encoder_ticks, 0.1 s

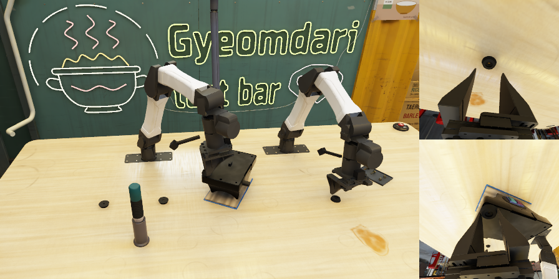R joints 38 21 77 76 82 -57, 358 -86 126, -1 16 -99, -100 -10 -1, 33. L joints -11 22 95 54 90 0, 410 370 44, 15 2 -99, -20 98 -1, 52. Camera 1266 -185 761, -86 10 -49, 12 99 1
2479,2289,2927,2914,2985,1396,33,1918,2297,3129,2667,3068,2048,52

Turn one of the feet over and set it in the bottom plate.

2479,2293,2926,2914,2985,1396,29,1918,2297,3129,2667,3068,2048,52
